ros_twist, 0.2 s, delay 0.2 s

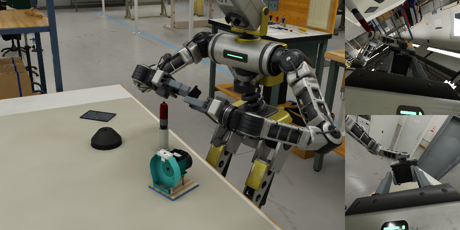R 447 96 322, -16 98 -10, 76 19 63, 58. L 462 119 297, 15 -99 7, 76 16 63, 46. Base. Camera 1278 920 724, -62 -68 -38, -74 67 1

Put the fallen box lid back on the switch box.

right_twist: {linear: {x: 0.000, y: 0.000, z: 0.000}, angular: {x: 0.00, y: 0.00, z: -0.04}}
right_gripper: {position: 0.052}
left_twist: {linear: {x: 0.000, y: 0.000, z: 0.000}, angular: {x: 0.00, y: 0.00, z: 0.00}}
left_gripper: {position: 0.040}
cmd_vel: {linear: {x: 0.000, y: 0.000}, angular: {z: 0.00}}
